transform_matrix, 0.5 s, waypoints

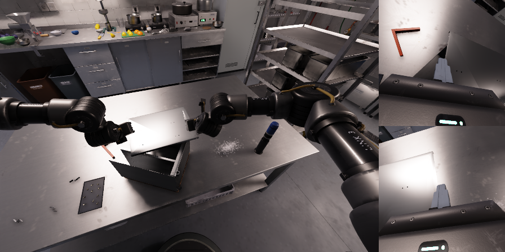R 630 -23 986, 73 22 -65, 30 -95 1, 0. L 567 285 983, 68 6 -73, 32 -92 22, 0. Base. Camera 131 0 1486, 68 0 -73, -1 -100 0
right matrix: 0.614 0.304 0.729 0.630 0.208 -0.952 0.223 -0.023 0.762 0.014 -0.648 0.986; gripper: 0.000
left matrix: 0.663 0.317 0.678 0.567 0.380 -0.923 0.060 0.285 0.645 0.218 -0.733 0.983; gripper: 0.000
base: 0.000 0.000 0.000

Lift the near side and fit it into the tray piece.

right matrix: 0.617 0.310 0.724 0.615 0.198 -0.951 0.238 -0.003 0.762 -0.003 -0.648 0.987
left matrix: 0.664 0.302 0.684 0.557 0.382 -0.924 0.037 0.293 0.643 0.237 -0.729 0.985
